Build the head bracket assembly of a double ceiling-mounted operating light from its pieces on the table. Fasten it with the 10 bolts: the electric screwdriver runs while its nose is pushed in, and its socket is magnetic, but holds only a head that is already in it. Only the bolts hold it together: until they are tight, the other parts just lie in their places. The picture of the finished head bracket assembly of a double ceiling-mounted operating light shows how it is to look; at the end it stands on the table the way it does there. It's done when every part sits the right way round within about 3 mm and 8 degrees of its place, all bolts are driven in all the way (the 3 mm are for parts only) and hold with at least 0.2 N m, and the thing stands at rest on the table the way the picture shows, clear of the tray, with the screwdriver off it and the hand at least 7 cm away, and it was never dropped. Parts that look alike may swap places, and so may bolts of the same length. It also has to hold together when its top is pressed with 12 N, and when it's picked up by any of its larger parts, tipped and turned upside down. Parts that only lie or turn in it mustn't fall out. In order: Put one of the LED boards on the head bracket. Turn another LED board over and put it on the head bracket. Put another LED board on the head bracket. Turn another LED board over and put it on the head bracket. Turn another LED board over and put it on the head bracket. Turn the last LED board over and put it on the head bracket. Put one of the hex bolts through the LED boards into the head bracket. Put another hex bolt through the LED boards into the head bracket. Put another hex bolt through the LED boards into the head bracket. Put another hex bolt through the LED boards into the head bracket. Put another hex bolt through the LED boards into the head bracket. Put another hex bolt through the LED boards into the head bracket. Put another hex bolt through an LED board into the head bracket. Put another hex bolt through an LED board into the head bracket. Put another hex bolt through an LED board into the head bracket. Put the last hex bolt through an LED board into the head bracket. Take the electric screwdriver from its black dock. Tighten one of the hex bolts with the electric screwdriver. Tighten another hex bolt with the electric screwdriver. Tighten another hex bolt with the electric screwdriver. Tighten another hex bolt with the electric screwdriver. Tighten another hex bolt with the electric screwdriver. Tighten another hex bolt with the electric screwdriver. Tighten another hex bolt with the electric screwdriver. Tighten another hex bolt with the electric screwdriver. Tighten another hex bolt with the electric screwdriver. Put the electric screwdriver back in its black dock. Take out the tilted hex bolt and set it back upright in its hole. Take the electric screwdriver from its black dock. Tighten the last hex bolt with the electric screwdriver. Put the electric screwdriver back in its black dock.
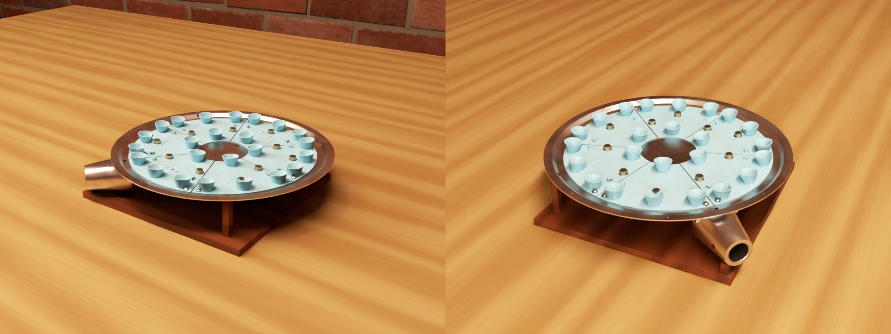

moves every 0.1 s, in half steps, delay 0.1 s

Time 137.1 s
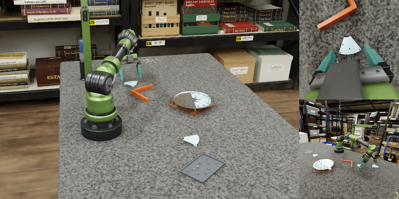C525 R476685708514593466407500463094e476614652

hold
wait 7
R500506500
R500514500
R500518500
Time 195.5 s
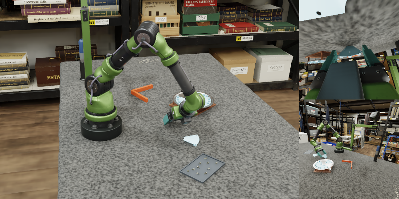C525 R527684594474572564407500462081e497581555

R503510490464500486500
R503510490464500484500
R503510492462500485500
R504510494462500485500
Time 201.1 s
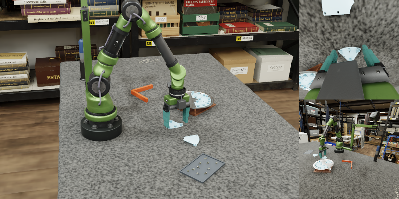C525 R528687590500600500412500452074e483566585

R493496516500438500460
R494498517500436500470
R496500517500434500500
R496500517500434500500
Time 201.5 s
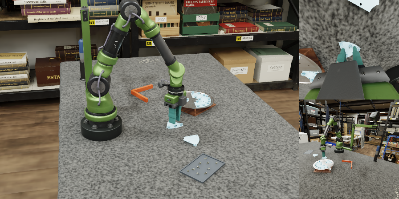C525 R527686594500600500443500418023e482566584

R494500517500434500500
R494500517500434500500
R494502517500434500500
R494504517500436500500
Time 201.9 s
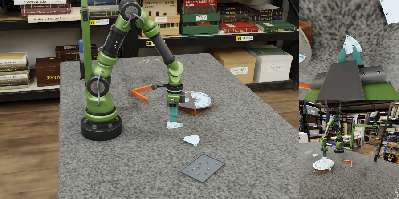C525 R526686598500600500490500400023e482566583

R495504515500440500500
R494506513500448500500
R495510509500464500500
R498514505500482500500
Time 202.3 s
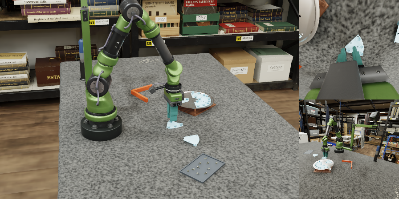C525 R525687601500600500532500405023e483566582

R499516503500492500500e517508495
R500516500
R500512500
hold
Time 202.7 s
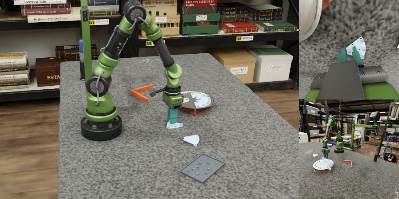C525 R524690601500600500537500407023e486568582

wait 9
R500500500500500500488
hold
hold
hold
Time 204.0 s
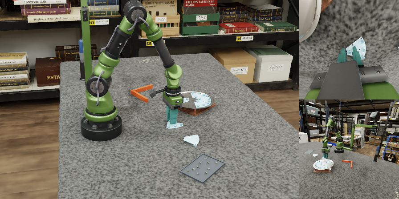C525 R524691601500600500537500407019e486568582

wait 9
R500498500
R500490500
R501480502
R506468509500508500500
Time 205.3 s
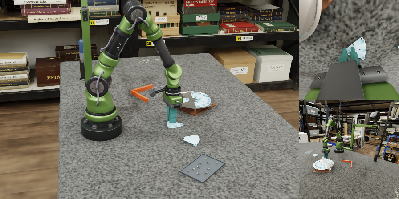C525 R524690601500600500537500407013e486568582

R514460518500516500500
R530458538500528500500
R546460555500540500500
R553468567500550500500
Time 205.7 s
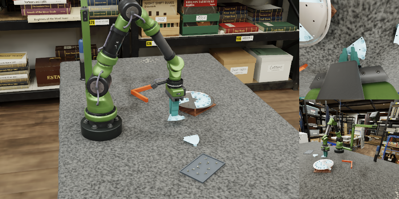C525 R528682606500600500526500403013e482566583

R554476571500552500500
R554480571500554500500
R556482570502554499500
R553496567502548499500
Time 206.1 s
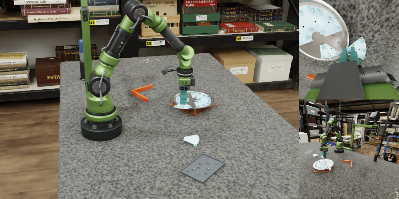C525 R539676621500600500487500401013e488569590

R547512559500542500500
R530520538500528500500
R514522518501514497500
R505516507
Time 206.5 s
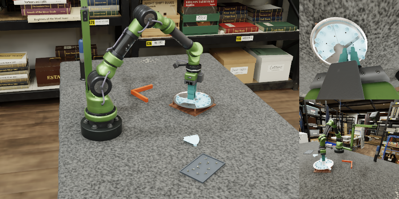C525 R549677633499600500458499409013e496576598

hold
hold
hold
hold
hold
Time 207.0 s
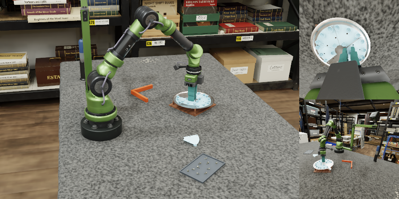C525 R550679634501600500456500410013e497576598

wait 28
R500504500
R499512498500502500500
R497514499
hold
hold
